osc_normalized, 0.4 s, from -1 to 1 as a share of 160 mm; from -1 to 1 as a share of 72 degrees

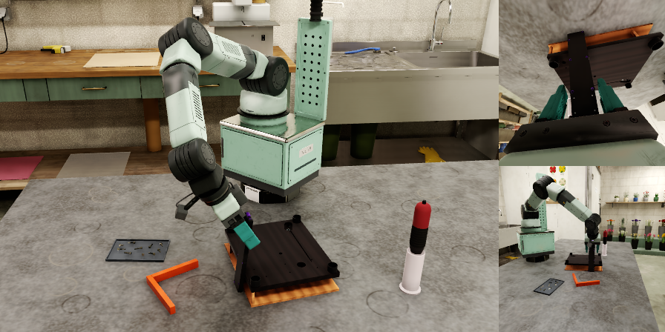R 434 261 145, -43 29 -86, -57 -82 0, 58. Camera 1141 840 712, -71 -58 -40, -63 78 0

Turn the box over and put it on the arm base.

[0.090, -0.065, -0.298, 0.039, 0.050, 0.001, -0.24]
